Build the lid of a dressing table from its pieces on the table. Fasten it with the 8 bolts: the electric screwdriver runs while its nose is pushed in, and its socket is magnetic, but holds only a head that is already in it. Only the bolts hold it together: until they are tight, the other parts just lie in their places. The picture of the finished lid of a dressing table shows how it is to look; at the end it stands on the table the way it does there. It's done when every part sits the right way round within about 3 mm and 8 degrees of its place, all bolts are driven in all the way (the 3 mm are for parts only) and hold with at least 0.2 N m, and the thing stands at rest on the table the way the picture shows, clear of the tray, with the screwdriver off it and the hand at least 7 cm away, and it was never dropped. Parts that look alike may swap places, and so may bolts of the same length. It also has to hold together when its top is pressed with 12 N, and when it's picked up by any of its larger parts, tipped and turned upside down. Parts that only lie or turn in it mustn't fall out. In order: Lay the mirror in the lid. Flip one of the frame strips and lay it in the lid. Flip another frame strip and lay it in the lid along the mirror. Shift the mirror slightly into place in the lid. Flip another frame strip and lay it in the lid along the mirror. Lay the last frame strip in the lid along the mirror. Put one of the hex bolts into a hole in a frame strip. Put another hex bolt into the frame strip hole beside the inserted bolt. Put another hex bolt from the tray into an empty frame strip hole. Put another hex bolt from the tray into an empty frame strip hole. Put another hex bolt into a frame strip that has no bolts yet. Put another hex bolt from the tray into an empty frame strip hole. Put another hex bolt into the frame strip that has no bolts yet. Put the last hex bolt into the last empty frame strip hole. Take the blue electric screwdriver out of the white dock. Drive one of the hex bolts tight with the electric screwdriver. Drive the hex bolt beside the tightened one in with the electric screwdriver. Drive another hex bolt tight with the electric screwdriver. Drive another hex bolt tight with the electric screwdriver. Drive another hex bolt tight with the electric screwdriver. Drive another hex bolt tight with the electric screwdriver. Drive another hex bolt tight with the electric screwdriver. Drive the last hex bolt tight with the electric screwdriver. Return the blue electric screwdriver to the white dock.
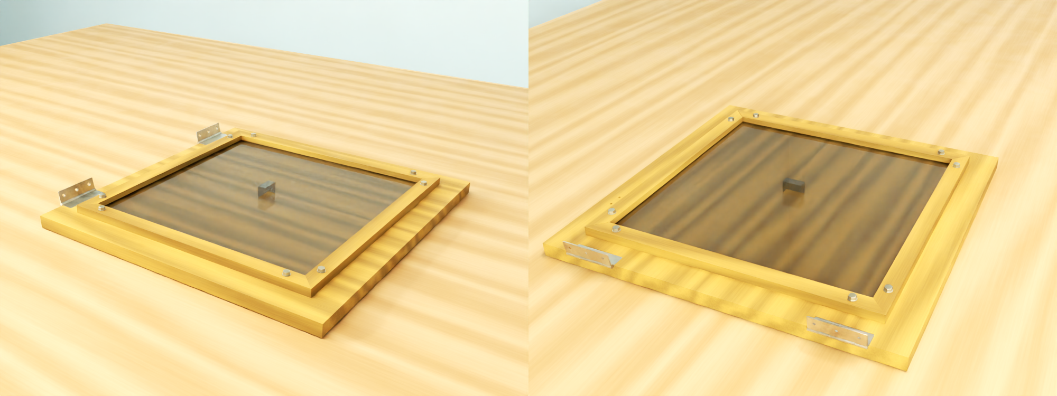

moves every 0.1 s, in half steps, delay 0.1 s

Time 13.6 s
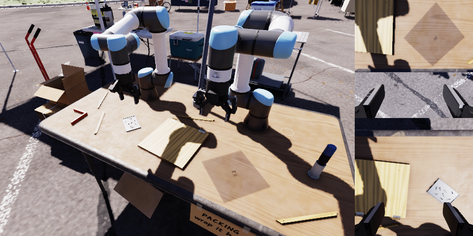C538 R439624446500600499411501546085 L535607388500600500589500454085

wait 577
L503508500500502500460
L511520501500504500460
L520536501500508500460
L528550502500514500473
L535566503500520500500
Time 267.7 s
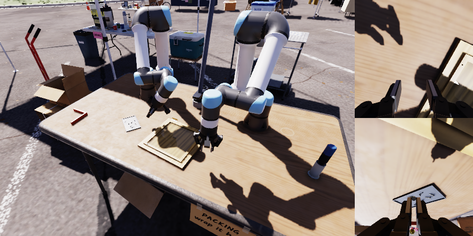C538 R454676487449585511478499403006 L536669405499600500401499516040

R589496461492506461500 L559478449501466499500
R586496461489504461500 L560478447501468499500
R586496461489504461500 L552480453499474499500
R584496462491504463500 L542484463499482499500
R587496459489504461500 L531488472500486497500
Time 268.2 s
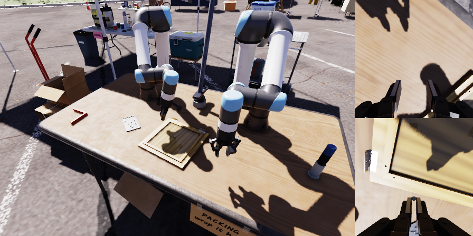C538 R478674477481598505474500404006 L551663392499600500401499488040

R587498459489504461500 L522492480500490497500
R589500461489504461500 L515494484
R593500460488504463500 L511496488500498500500
R596498457488504463500 L507498493500498500500
R597498456489504464500 L504498496500498500500
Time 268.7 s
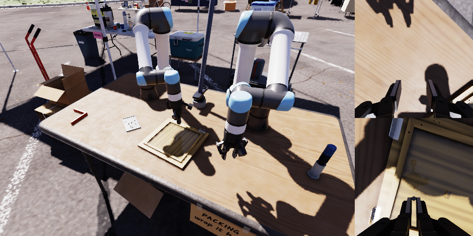C538 R503673466514599495470500404006 L556661387500600500402500481040

R599500457489502467500
R600502456489502470500
R578514465491502475500
R554528476494502481500
R529534487496502487500
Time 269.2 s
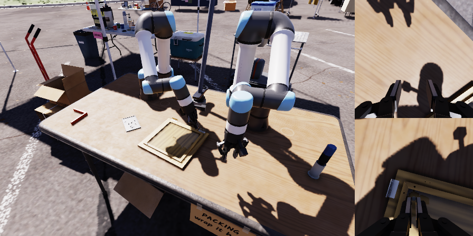C538 R527674455538592487468500405006 L556660387500600500402500480040

R512534495496502493500
R503528497
R500520500
R500512500
R501508501
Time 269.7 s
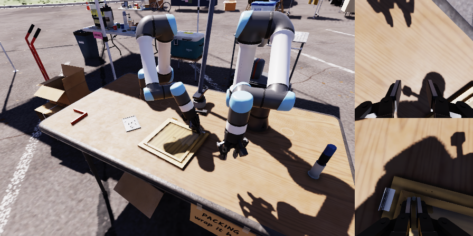C538 R530681454542590485467499405006 L556661387500600500402500480040

hold
hold
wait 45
R500502500
R500506500
R500508500
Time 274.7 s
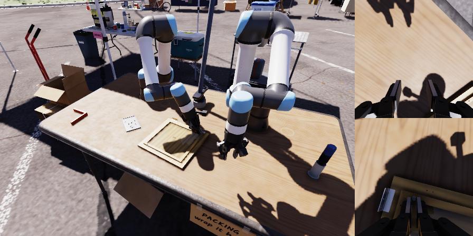C538 R530682454542590485467499405006 L556661387500600500402500480040

R500508500
R500506500
R500504500
R500504500
R500504500
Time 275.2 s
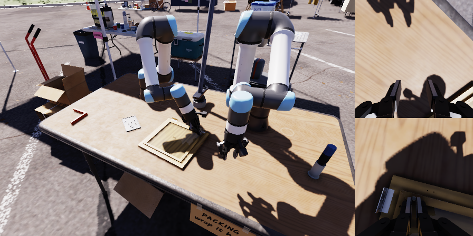C538 R530684454542590485467499405006 L556661387500600500402500480040

hold
hold
hold
R499502499
hold
hold
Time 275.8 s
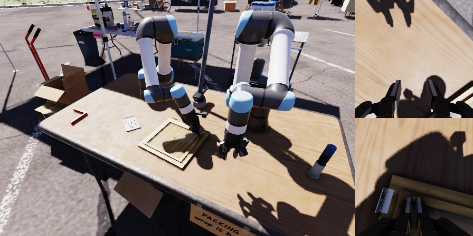C538 R530685454542590485467499405006 L556661387500600500402500480040

R503500500
R501500501
R500502503
R500504500
R500504500
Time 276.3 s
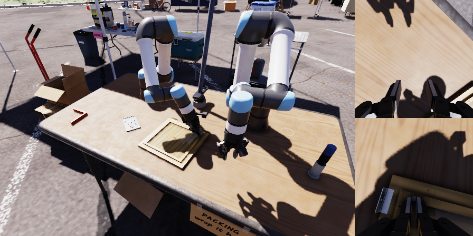C538 R530685454542590485467499405006 L556661387500600500402500480040

R500504500
hold
R500502500
hold
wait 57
R500500500501500499506
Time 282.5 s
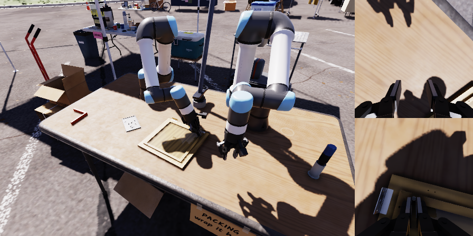C538 R530686454542590485467499405006 L556661387500600500402500480040

hold
hold
hold
R500498500
R500484500
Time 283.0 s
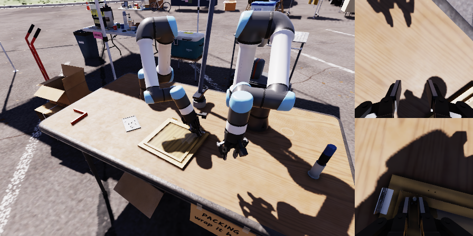C538 R530686454542589486467500405013 L556661387500600500402500480040

R497470500499500501500
R483456505501504507500
R463454512505508512500
R435468521509512519500
R412484528511516525500
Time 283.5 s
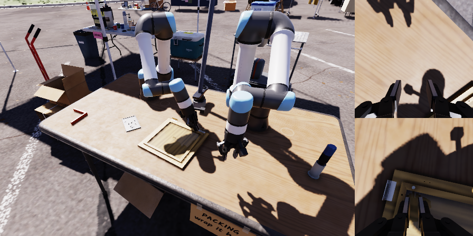C538 R524677456536592485464500407013 L556661387500600500402500480040

R406492530513518529500
R413496529515518529500
R419498527515518529500
R421498525515518529500
R425498524518518529500
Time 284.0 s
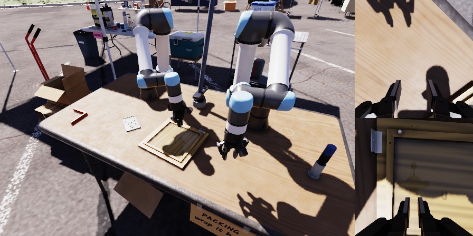C538 R500675464511599493448500414013 L556661387500600500402500480040

R427496523520518528500
R429498523521518527500
R431500522521520527500
R431500519521520527500
R431500519523518525500
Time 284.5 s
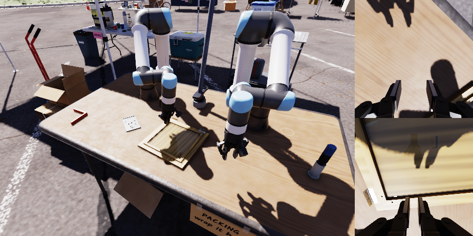C538 R480675470487598512434500425013 L556661387500600500402500480040

R432500520523518523500
R432500520523518523500
R429500520526518523500
R429502520526518523500
R428500519526518520500
